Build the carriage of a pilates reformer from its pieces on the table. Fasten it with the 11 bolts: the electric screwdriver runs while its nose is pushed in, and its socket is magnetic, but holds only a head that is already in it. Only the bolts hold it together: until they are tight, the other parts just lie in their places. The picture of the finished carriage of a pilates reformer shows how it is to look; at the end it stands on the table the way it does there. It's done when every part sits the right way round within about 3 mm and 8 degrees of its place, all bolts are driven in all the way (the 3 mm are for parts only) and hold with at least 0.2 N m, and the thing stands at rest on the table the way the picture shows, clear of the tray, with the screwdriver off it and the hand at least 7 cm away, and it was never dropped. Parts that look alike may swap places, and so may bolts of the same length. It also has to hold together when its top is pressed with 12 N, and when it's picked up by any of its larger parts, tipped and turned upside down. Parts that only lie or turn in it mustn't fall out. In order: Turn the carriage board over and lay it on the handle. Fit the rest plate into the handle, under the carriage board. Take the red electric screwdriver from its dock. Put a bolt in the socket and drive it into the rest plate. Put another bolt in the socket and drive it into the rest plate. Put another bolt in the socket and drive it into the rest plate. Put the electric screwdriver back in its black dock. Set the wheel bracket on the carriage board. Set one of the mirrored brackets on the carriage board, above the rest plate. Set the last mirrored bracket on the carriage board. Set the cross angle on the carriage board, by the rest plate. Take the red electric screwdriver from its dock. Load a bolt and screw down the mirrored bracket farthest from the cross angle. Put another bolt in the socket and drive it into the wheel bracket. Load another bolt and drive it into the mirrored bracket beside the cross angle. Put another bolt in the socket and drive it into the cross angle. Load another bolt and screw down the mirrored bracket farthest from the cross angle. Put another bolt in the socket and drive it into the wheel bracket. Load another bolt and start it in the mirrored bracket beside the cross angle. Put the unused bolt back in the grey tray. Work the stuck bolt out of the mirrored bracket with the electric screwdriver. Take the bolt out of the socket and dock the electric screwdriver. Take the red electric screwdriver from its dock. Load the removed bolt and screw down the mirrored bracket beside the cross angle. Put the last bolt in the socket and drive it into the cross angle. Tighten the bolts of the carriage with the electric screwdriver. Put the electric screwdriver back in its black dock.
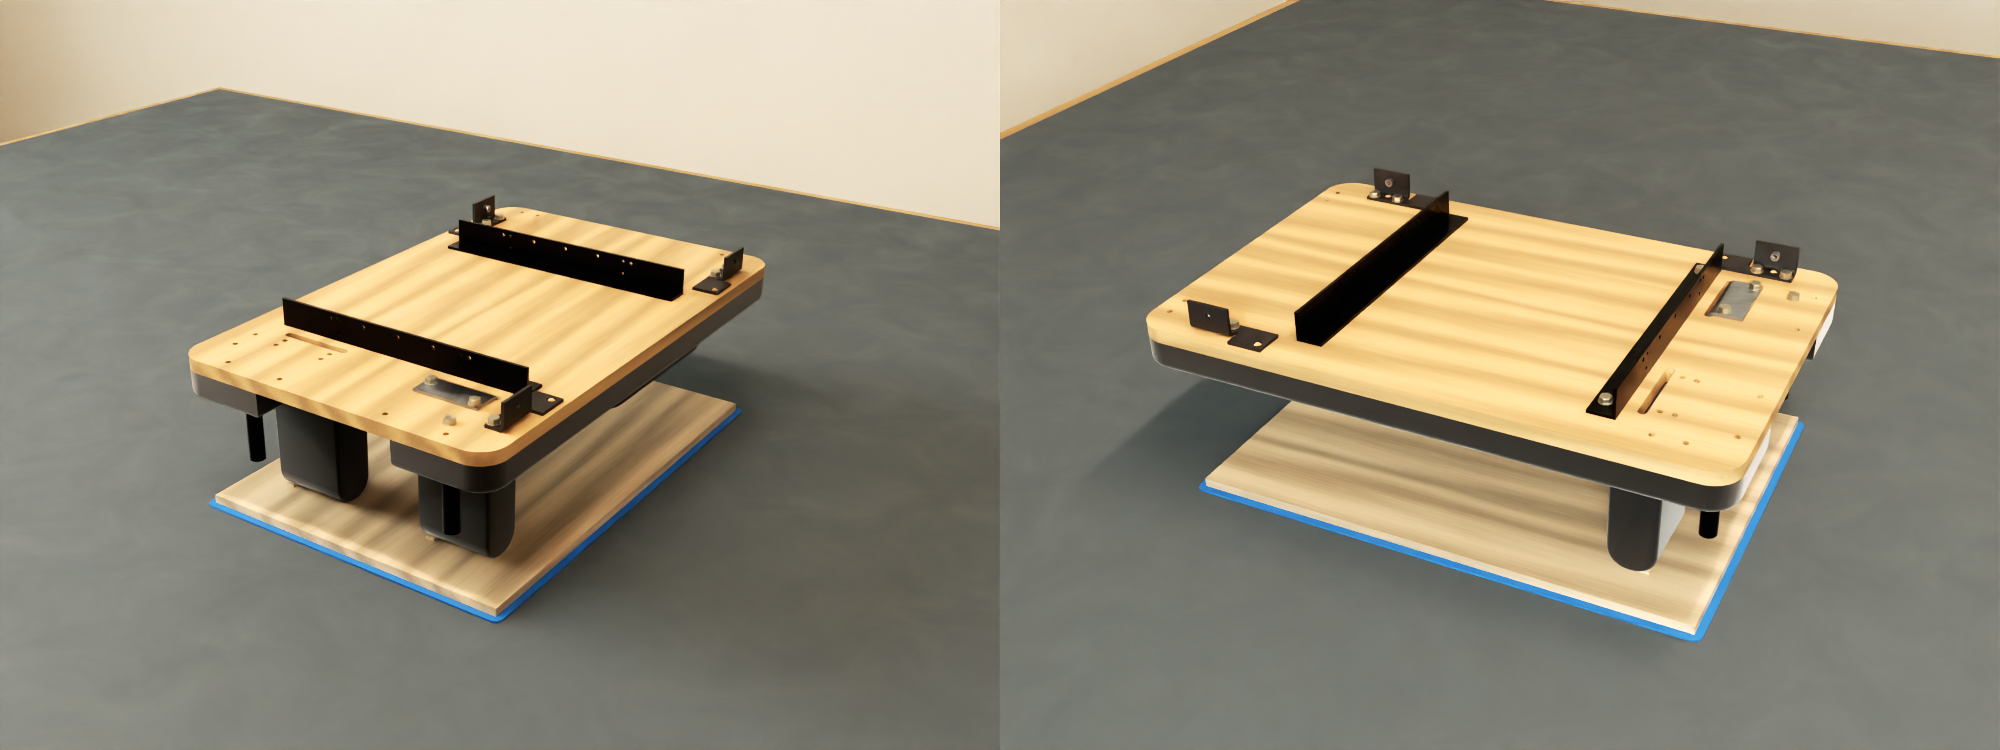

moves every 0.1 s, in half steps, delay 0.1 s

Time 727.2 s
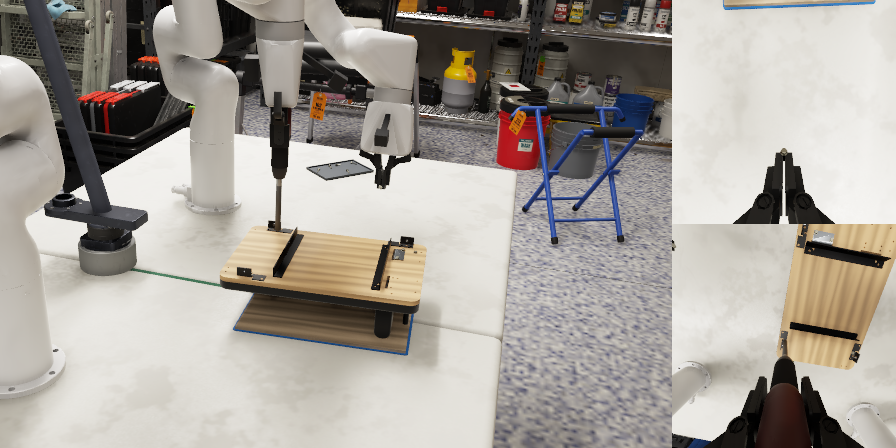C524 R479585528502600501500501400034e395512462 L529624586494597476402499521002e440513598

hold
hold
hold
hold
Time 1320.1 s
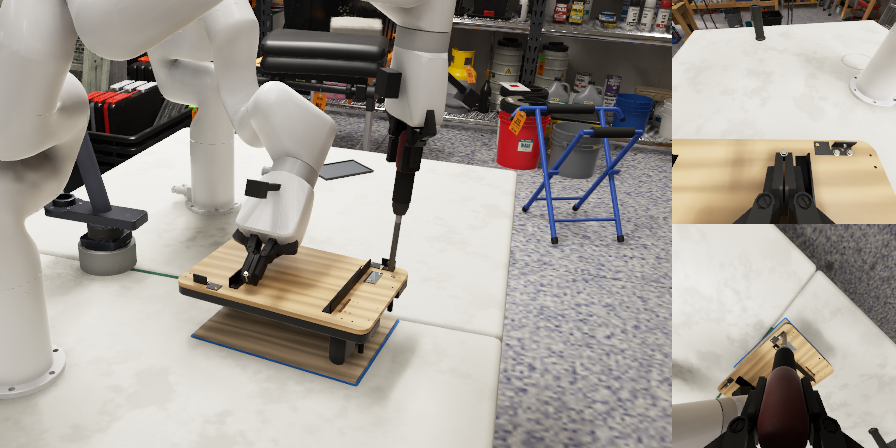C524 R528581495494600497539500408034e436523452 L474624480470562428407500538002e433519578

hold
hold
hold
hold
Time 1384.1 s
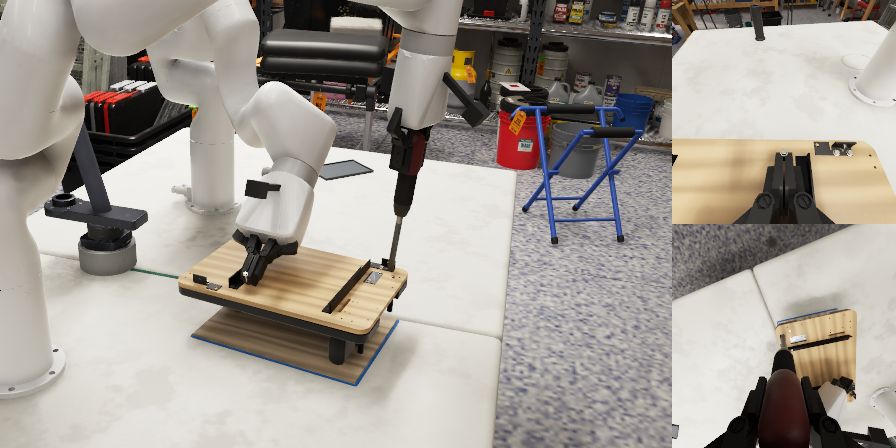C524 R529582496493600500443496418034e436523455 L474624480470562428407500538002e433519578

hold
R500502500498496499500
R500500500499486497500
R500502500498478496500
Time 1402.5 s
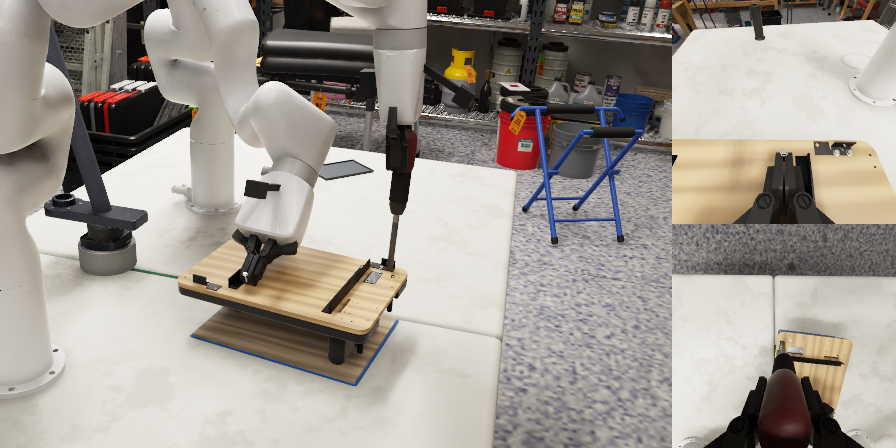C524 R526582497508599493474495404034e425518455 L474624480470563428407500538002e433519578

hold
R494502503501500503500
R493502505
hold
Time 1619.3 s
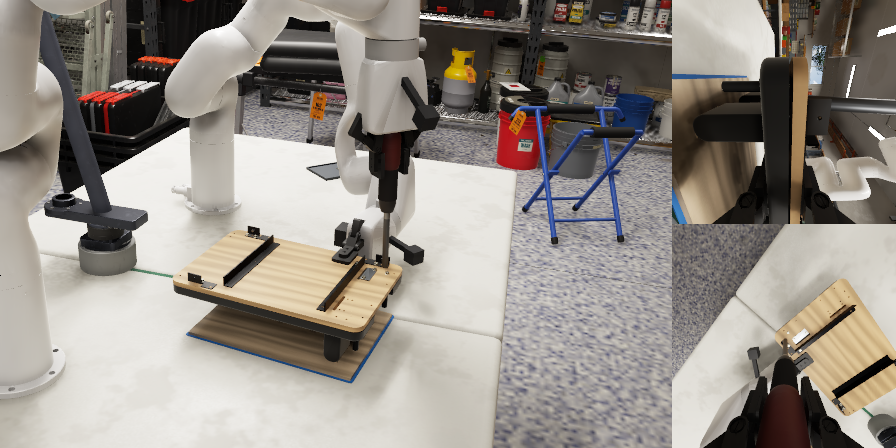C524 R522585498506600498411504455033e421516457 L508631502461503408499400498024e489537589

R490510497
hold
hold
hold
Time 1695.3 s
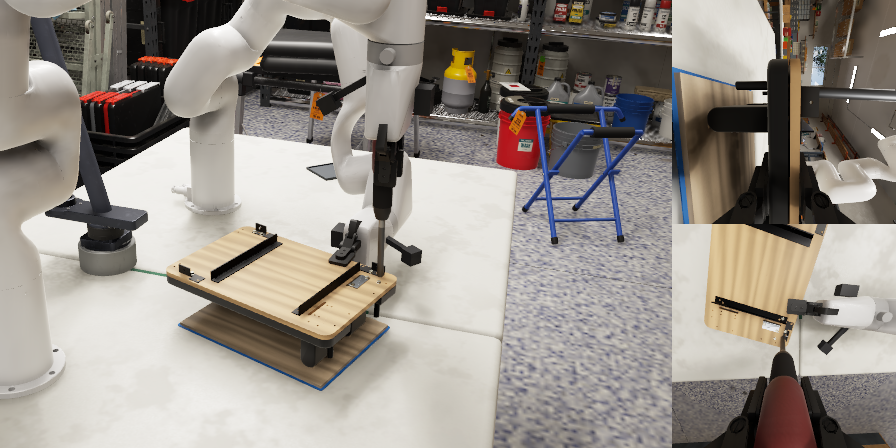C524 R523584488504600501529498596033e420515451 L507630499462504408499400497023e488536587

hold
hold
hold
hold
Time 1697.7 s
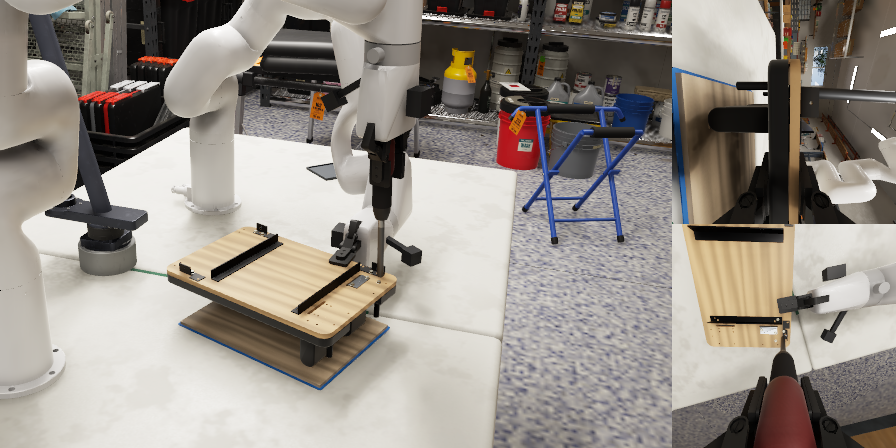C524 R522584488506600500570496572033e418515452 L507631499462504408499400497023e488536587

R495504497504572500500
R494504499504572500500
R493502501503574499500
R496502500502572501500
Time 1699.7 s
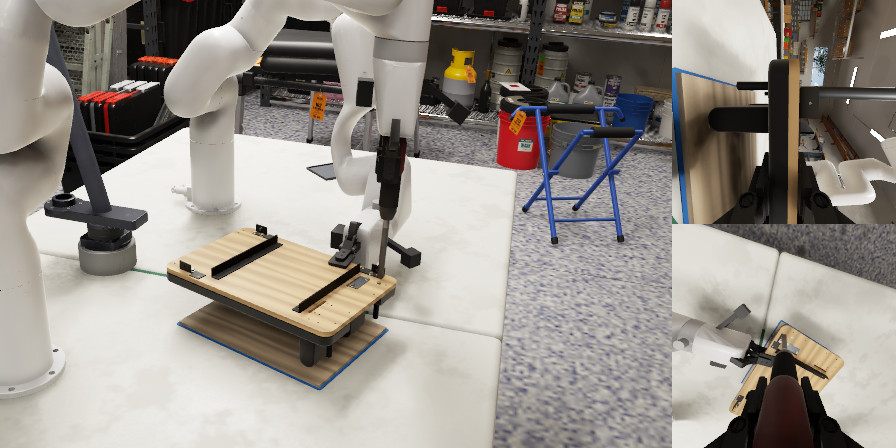C524 R521585492497600493497493400033e425518455 L507631500462504408499400496023e488536587

R504498498
R505500499
R504498500
hold
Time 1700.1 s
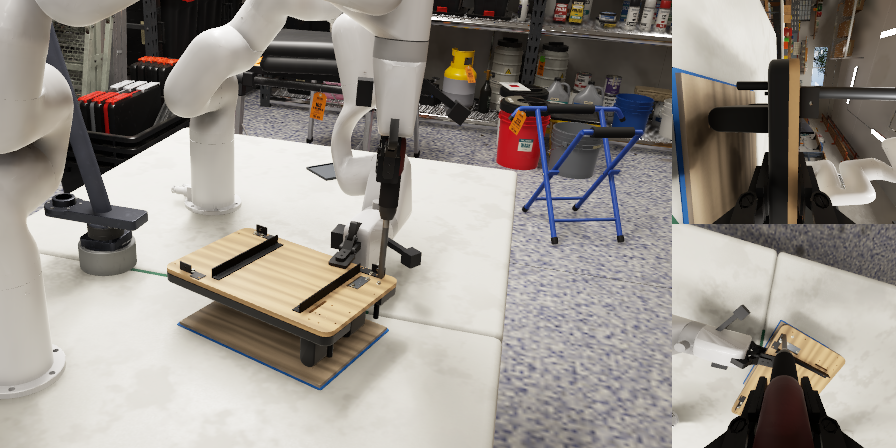C524 R521585492497600494496493400033e425518455 L507631500462504407499400496023e488536587

hold
hold
hold
hold
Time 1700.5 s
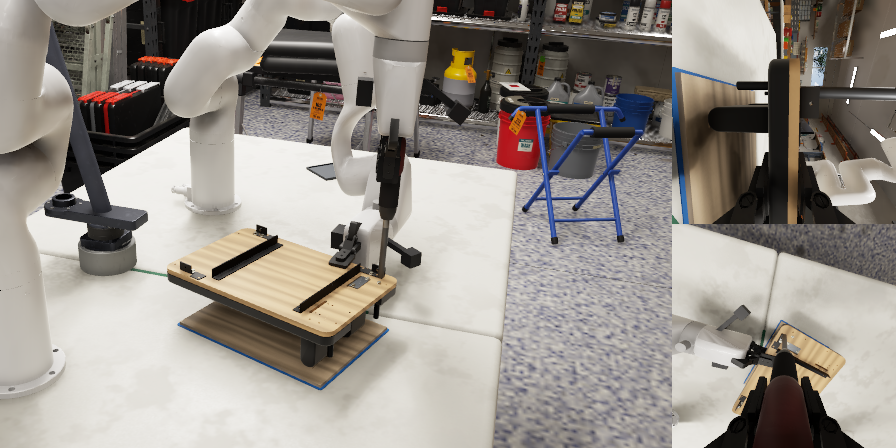C524 R521585492497600493496493400033e425518455 L507631500462504407499400496023e488536587

hold
hold
hold
hold
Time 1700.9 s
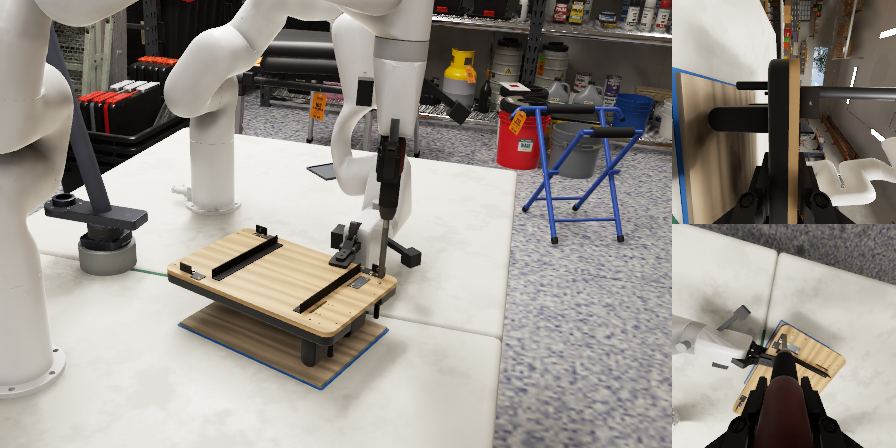C524 R521585492497600494496494400033e425518455 L507631500462504407499400496023e488536587

hold
hold
hold
hold
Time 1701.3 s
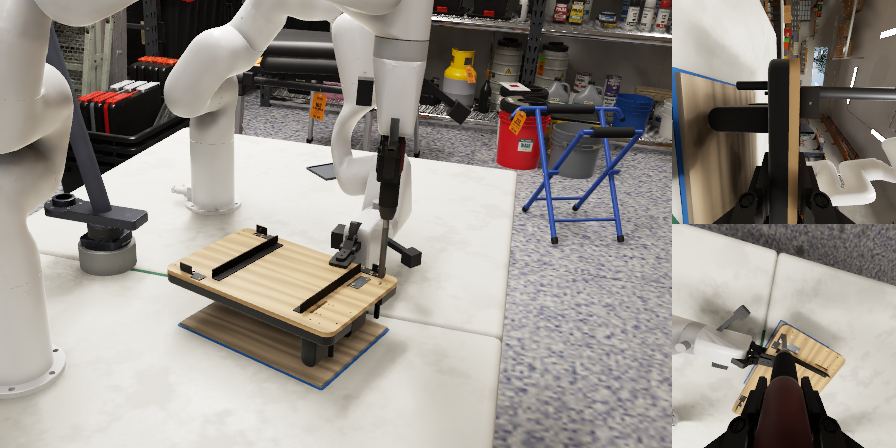C524 R521585492497600493496493400033e425518455 L507631500462504407499400496023e488536587

hold
hold
hold
R503502499
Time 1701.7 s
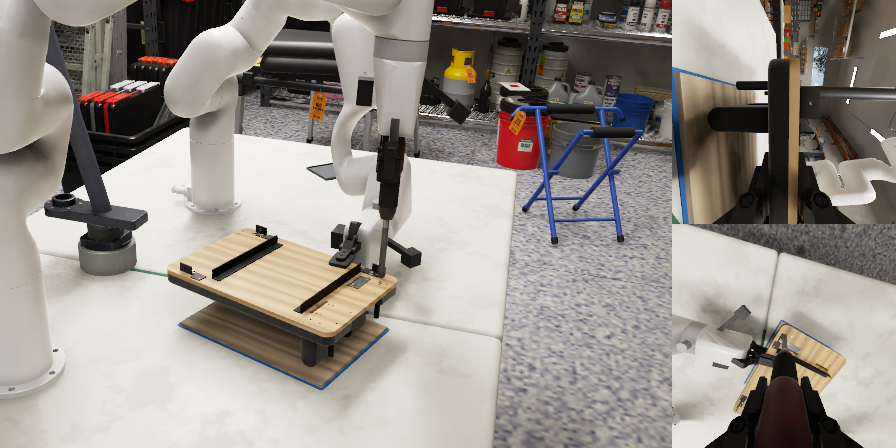C524 R522584492497600494496494400033e425518455 L507631500462504407499400496023e488536587

R504502498503500499523
hold
hold
hold
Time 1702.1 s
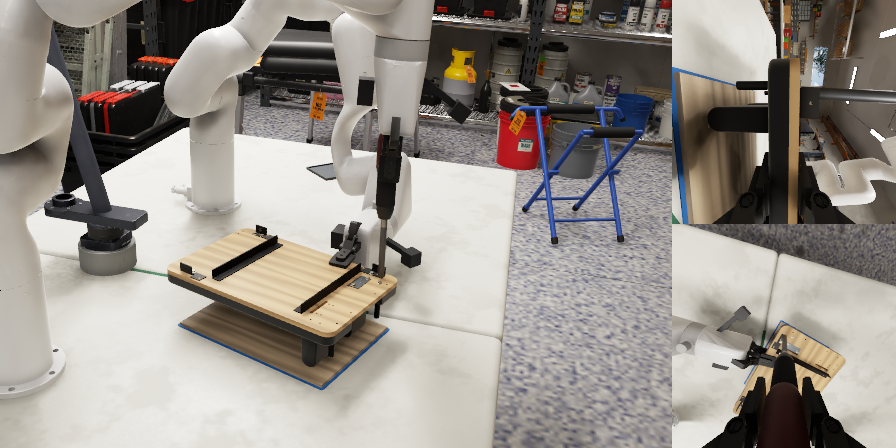C524 R522585492497600494496494400045e426518455 L507631500462503407499400497023e488536587

hold
hold
hold
hold
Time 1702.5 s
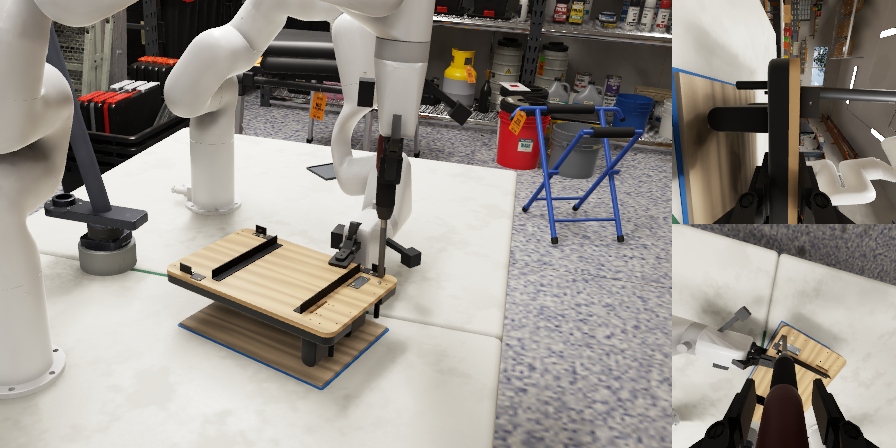C524 R522585492497600495496495400056e425518455 L507631500462503407499400497023e488536587

hold
hold
hold
hold
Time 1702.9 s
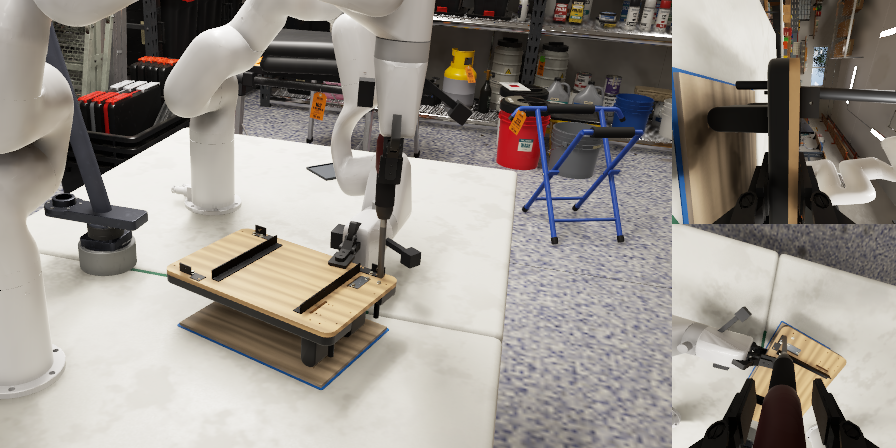C524 R522585491497600495496495400056e425518455 L507631500462504408499400497023e488536587

hold
hold
hold
L496498495
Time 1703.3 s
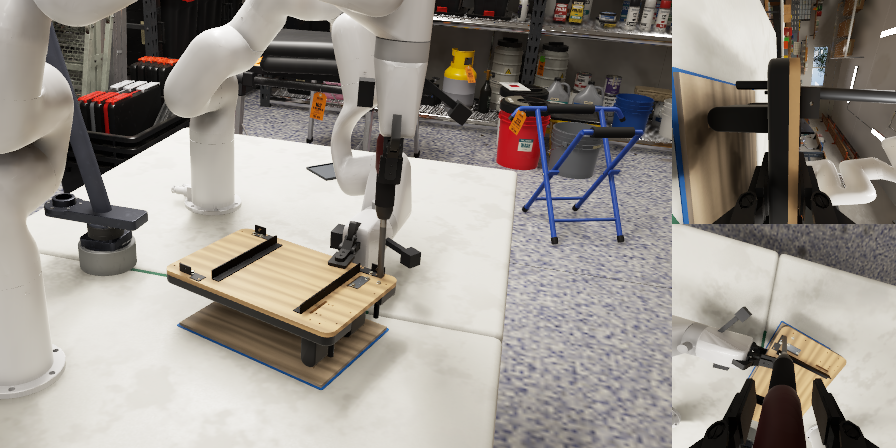C524 R522585491497600495496495400056e425518455 L507631500462504408499400496023e488536587

hold
hold
hold
hold
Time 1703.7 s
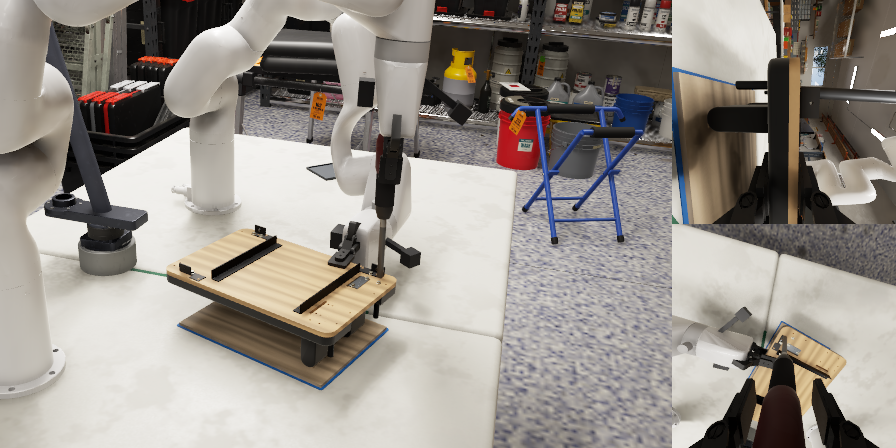C524 R522585492497600495496495400056e425518455 L507631500462504408499400497023e488536587

hold
hold
hold
hold
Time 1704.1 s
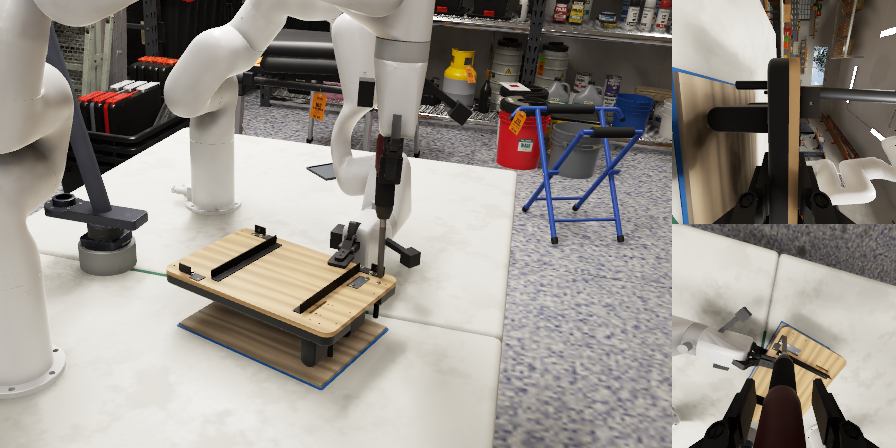C524 R522585491497600495496495400056e425518455 L507631500462504408499400497023e488536587

hold
hold
hold
hold
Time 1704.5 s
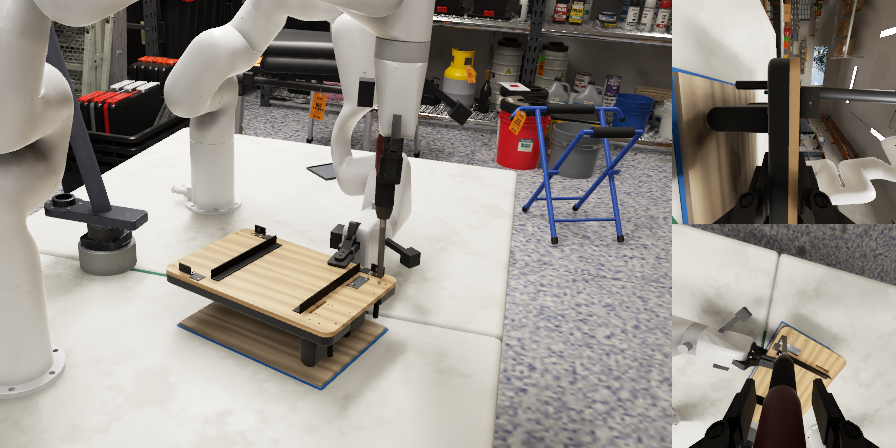C524 R522585491497600495496495400056e425518455 L507631500462503408499400497023e488536587

hold
hold
hold
hold
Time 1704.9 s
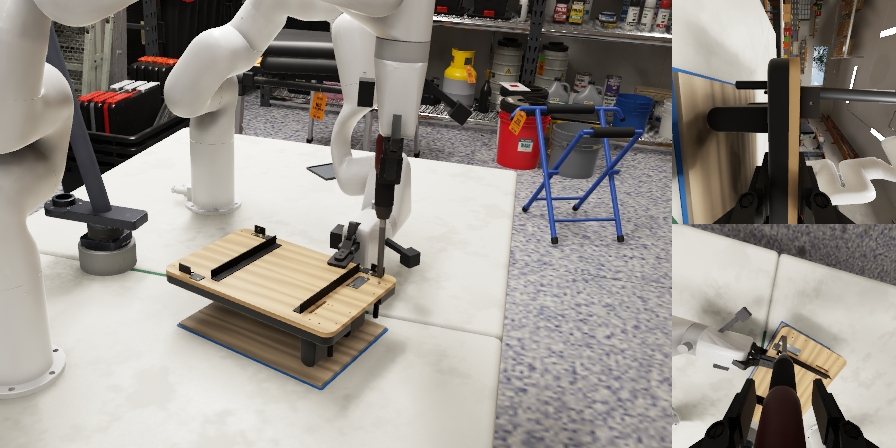C524 R522585492497600495496495400056e425518455 L507631500462504408499400497023e488536587

hold
hold
hold
hold
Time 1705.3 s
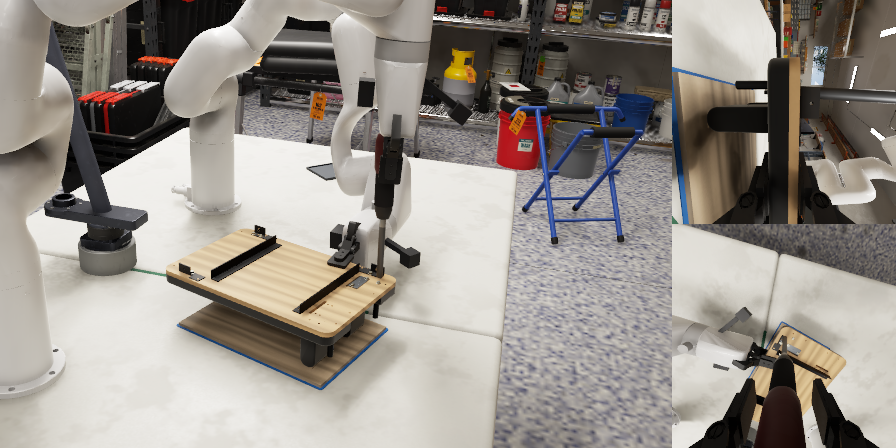C524 R522585491497600495496495400056e425518455 L507631500462503408499400497023e488536587

hold
hold
hold
hold
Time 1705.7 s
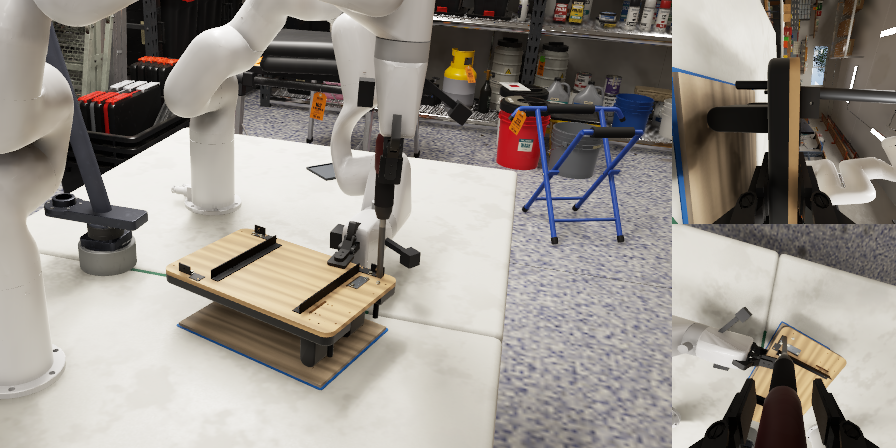C524 R522585491497600495496495400056e425518455 L507631500462503408499400497023e488536587

hold
hold
hold
hold
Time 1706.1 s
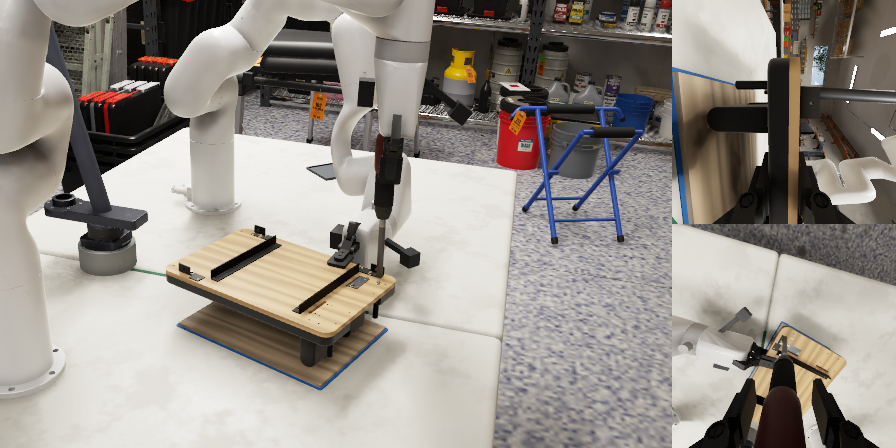C524 R522585491497600495496495400056e425518455 L506631500462504408499400497023e488536587

hold
hold
hold
hold
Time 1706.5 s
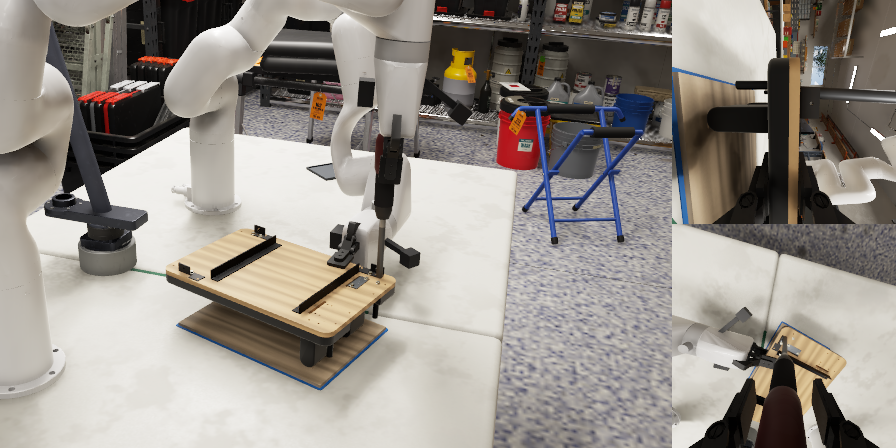C524 R522585491497600495496495400056e425518455 L506631500462504408499400496023e488536587

hold
hold
hold
hold
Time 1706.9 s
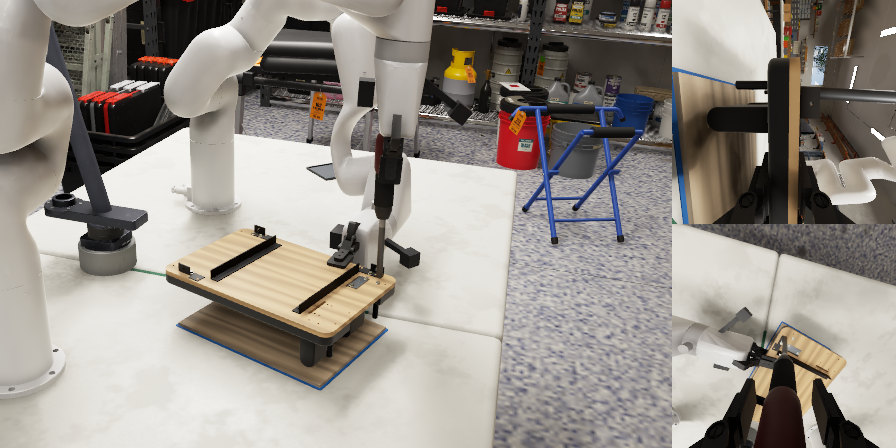C524 R522585491497600495496495400056e425518455 L506631499462503408499400497023e488536587

hold
hold
hold
hold
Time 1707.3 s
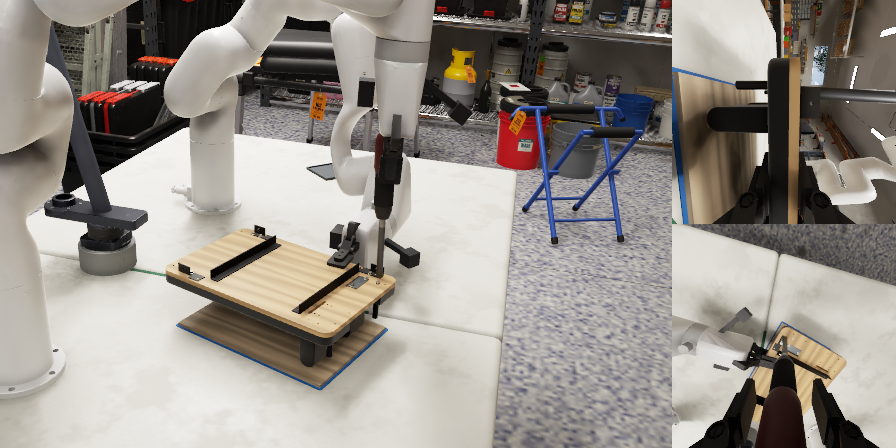C524 R522585492497600495496495400056e425518455 L506631499462504408499400497023e488536587

hold
hold
hold
hold
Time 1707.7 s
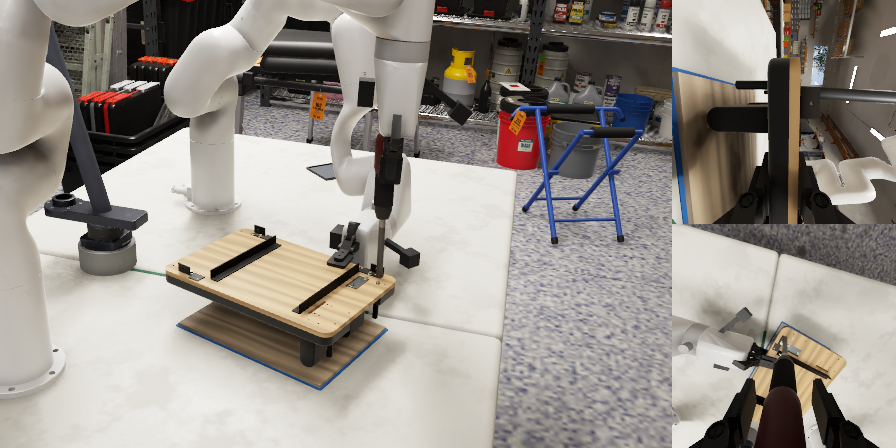C524 R522585491497600495496495400056e425518455 L506631499462504408499400496023e488536587

hold
hold
hold
hold
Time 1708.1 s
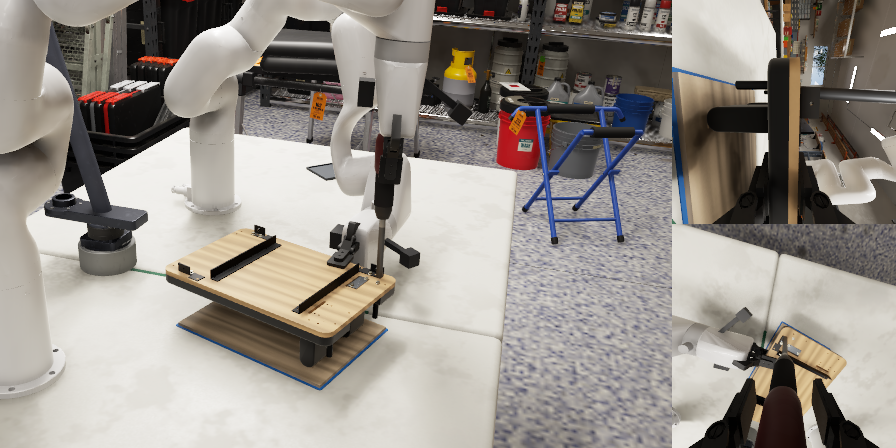C524 R522585491497600495496495400056e425518455 L506631499462504408499400497023e488536587

hold
hold
hold
hold
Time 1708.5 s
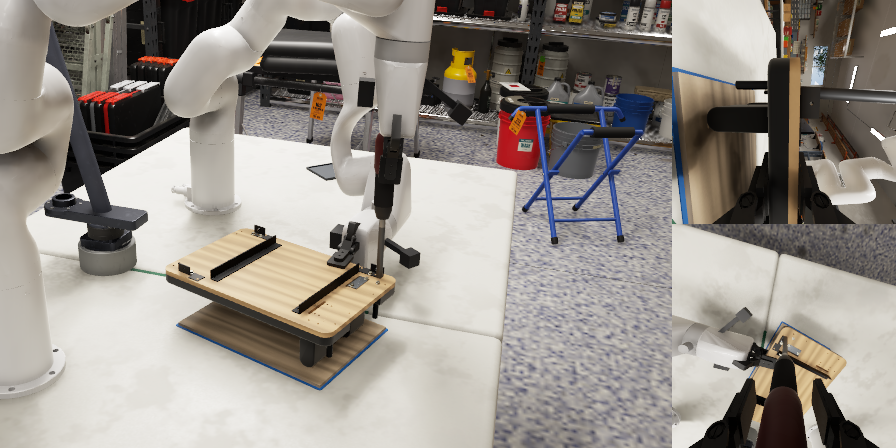C524 R522585491497600495496495400056e425518455 L506631499462504408499400497023e488536587

hold
hold
hold
hold
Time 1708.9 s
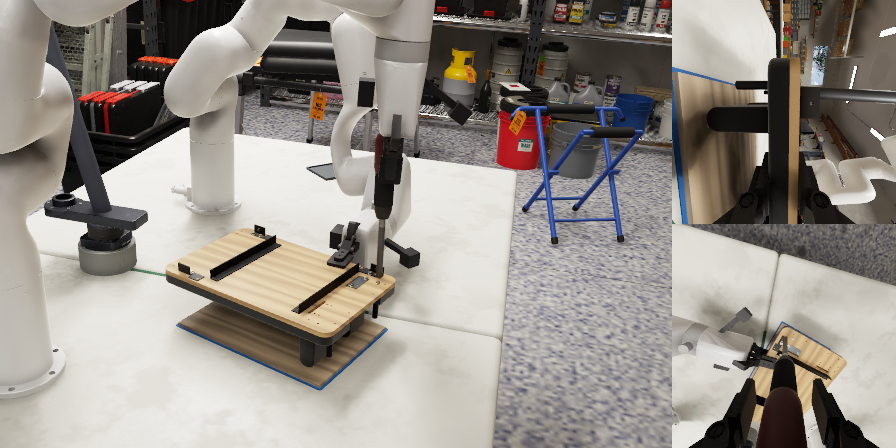C524 R522585491497600495496495400056e425518455 L506631499462504408499400496023e488536587

hold
hold
hold
hold
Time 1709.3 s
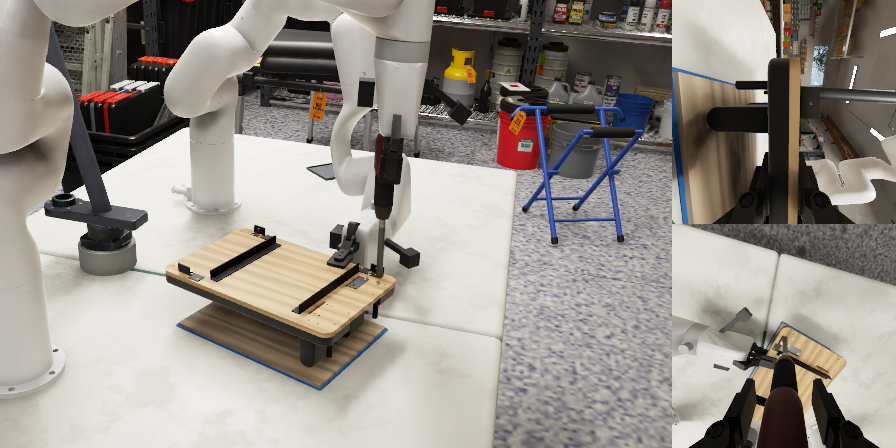C524 R522585491497600495496495400056e425518455 L506631499462504408499400497023e488536587

hold
hold
hold
hold
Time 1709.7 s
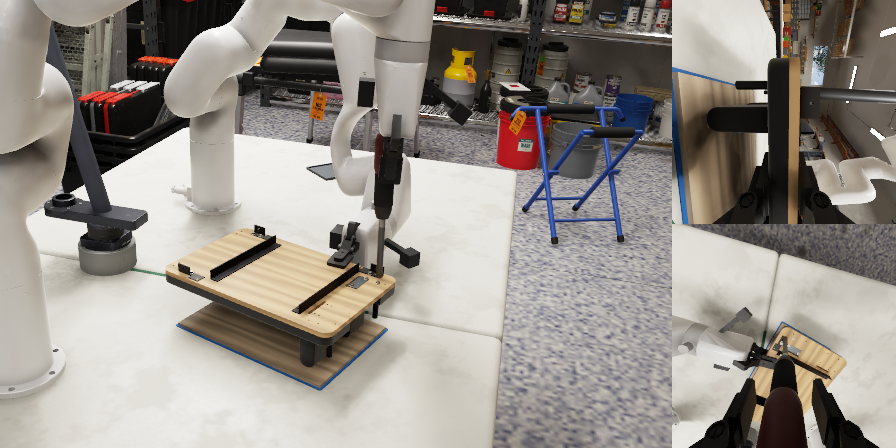C524 R522585491497600495496495400056e425518455 L506631499462504408499400496023e488536587

hold
hold
hold
hold
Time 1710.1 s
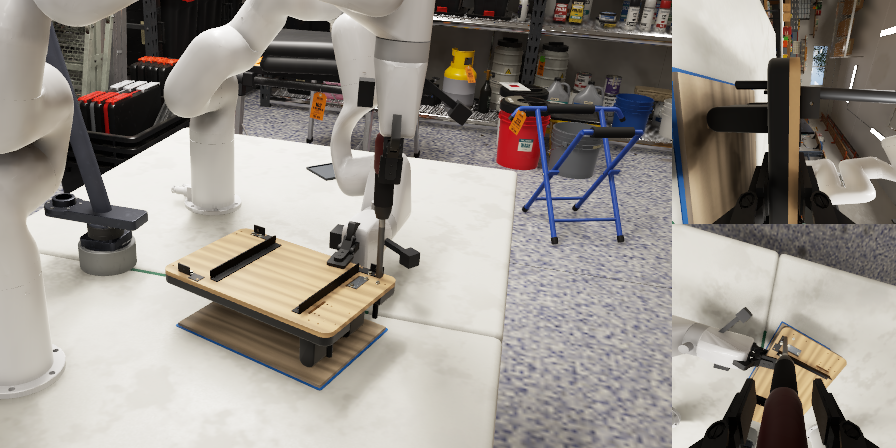C524 R522585491497600495496495400056e425518455 L506631499462503408499400497023e488536587

hold
hold
hold
hold
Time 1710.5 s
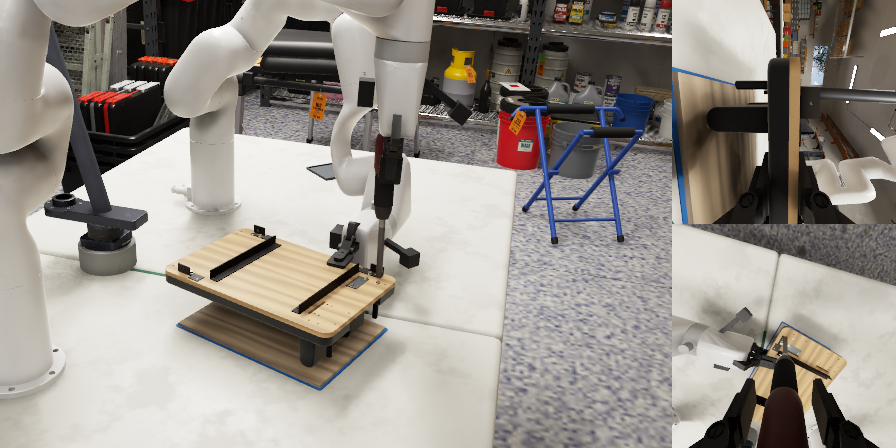C524 R522585492497600495496495400056e425518455 L506631499462503408499400497023e488536587

hold
hold
hold
hold
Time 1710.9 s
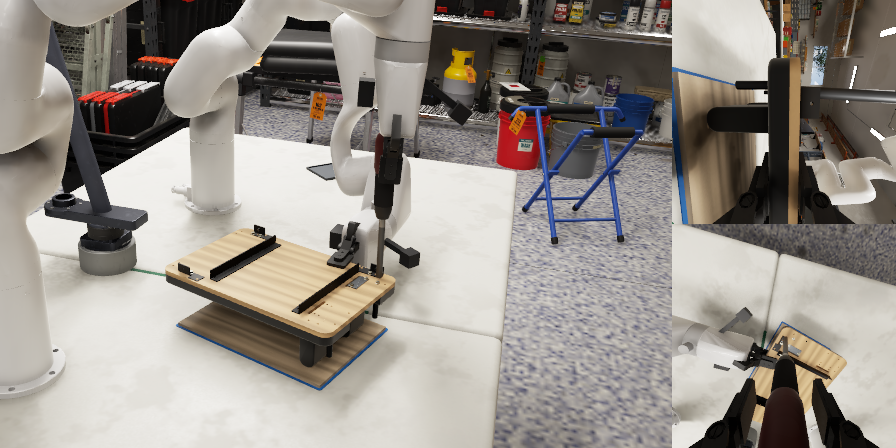C524 R522585491497600495496495400056e425518455 L506631499462503408499400497023e488536587

hold
hold
hold
hold
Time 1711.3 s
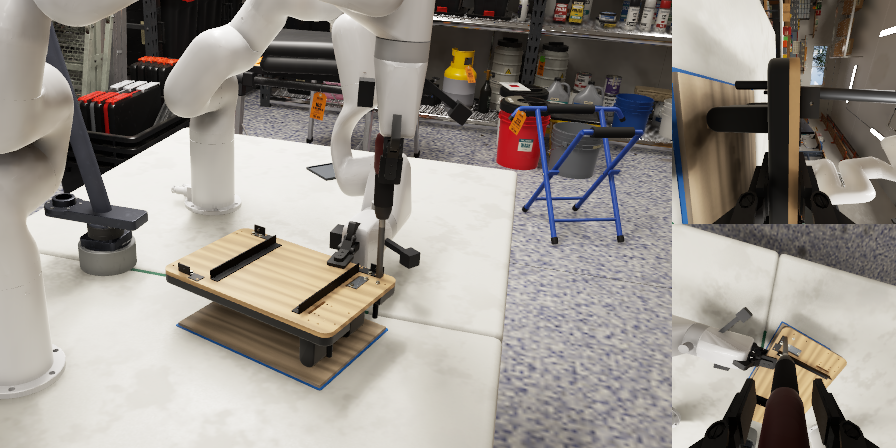C524 R522585492497600495496495400056e425518455 L506631499462503408499400497023e488536587

hold
hold
R497500501
R495500501498500496500
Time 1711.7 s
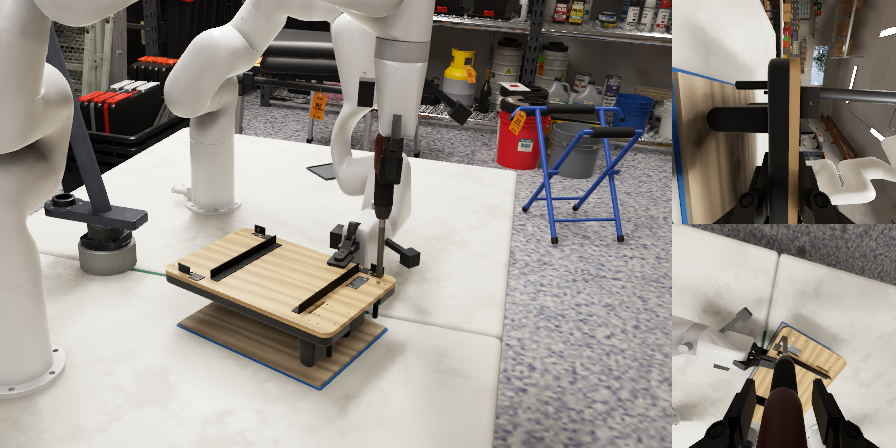C524 R522585492497600495496495400056e425518455 L506631499462503408499400497023e488536587

R495500501497508494500
R494500503497518494500
R494502499498536496500
R497500501500548496500
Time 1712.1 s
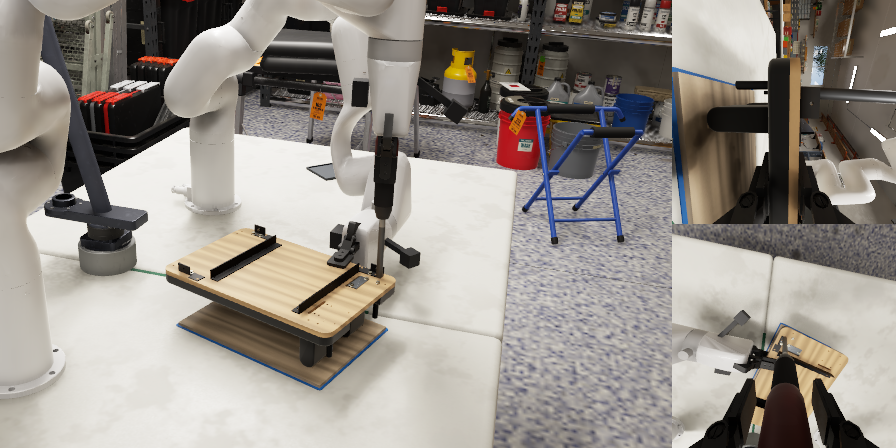C524 R520585492500600493483493402056e422516455 L506631499462503408499400497023e488536587

R500498500500558496500
R502498501500560496500
R500500500502560497500
R500500500502560497500
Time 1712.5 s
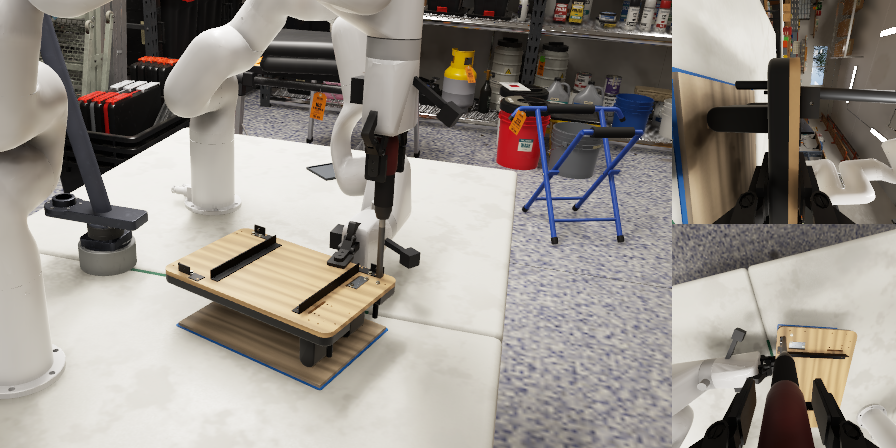C524 R521585492500600494442495418056e422516456 L506631499462503408499400497023e488536587

R499500502500558496500
R500498500499558495500
R499500497499560495500
R500500500500556496500
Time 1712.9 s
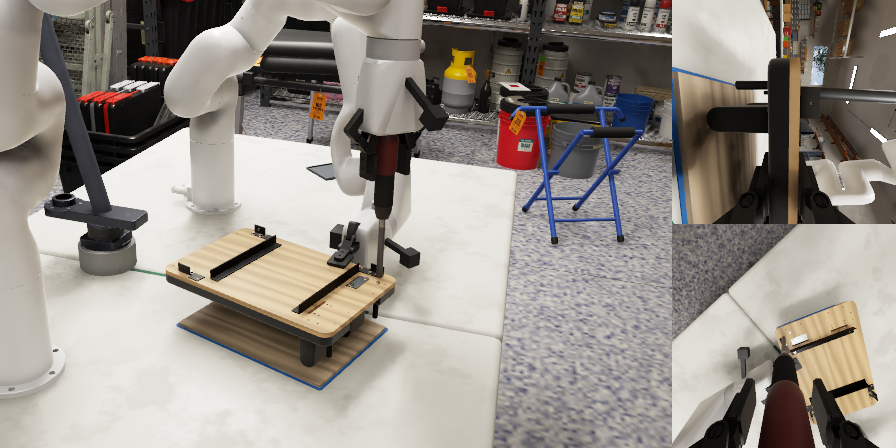C524 R520585493501600493411498455056e421516456 L506631499462503408499400497023e488536587

R499500502499546497500
R501500498499532497460
R500500500498518499460
R500500500500506500460
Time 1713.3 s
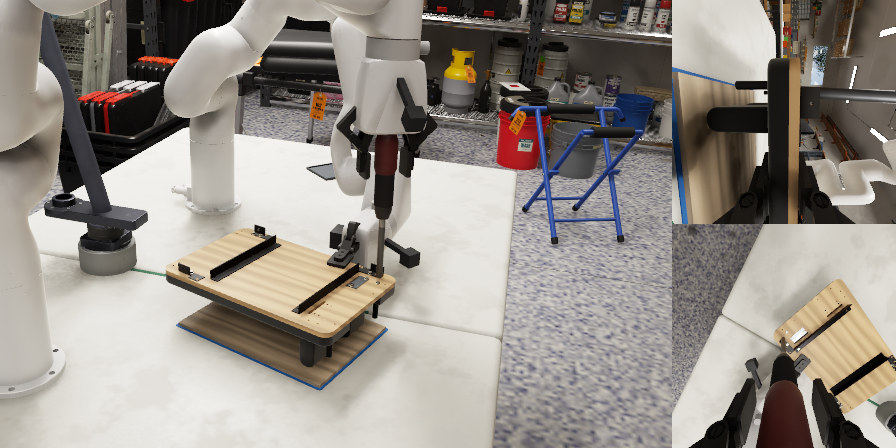C524 R521585493501600492403499474051e422516457 L506631499462503408499400497023e488536587

R500500500500500500460
R500500500500500500460
R499500502500500500463
R501500503
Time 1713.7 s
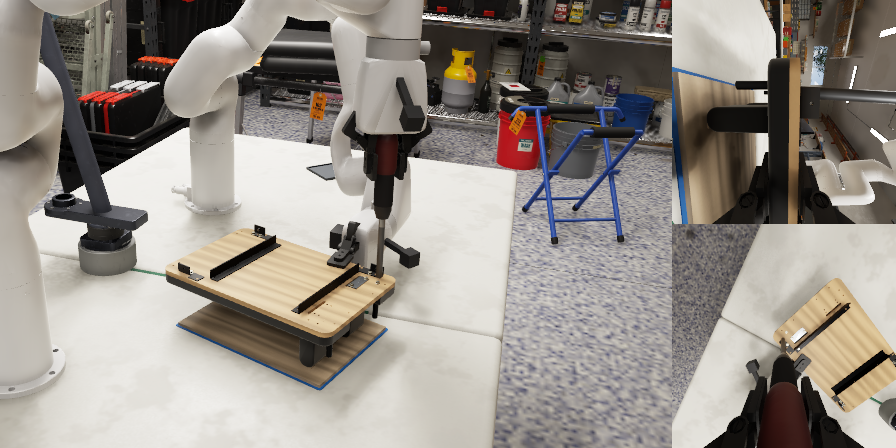C524 R521585492501600492403499475034e422516457 L506631499462503408499400497023e488536587

hold
hold
hold
hold
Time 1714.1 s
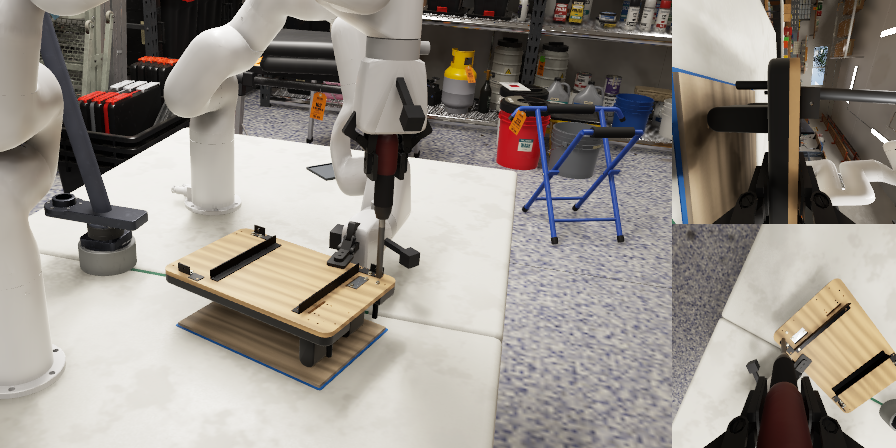C524 R521585493501600491403499475034e422516457 L506631499462504408499400496023e488536587

R499500502
hold
hold
hold
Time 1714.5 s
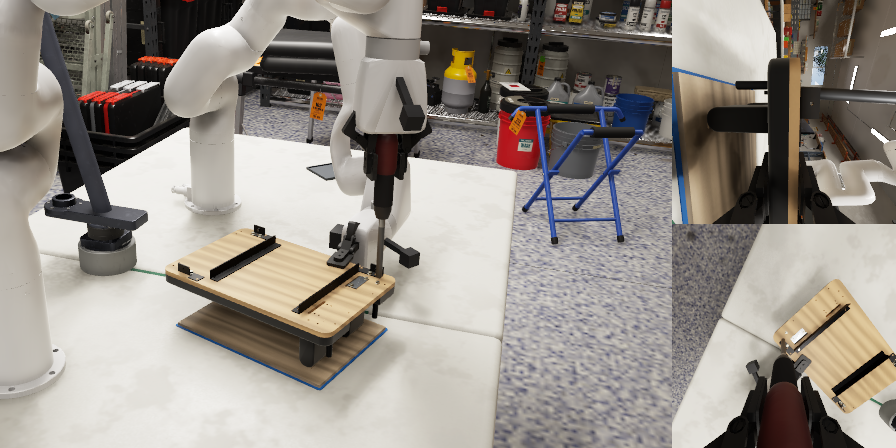C524 R521585493501600491403499474034e422516457 L506631499462503408499400497023e488536587

hold
hold
hold
hold
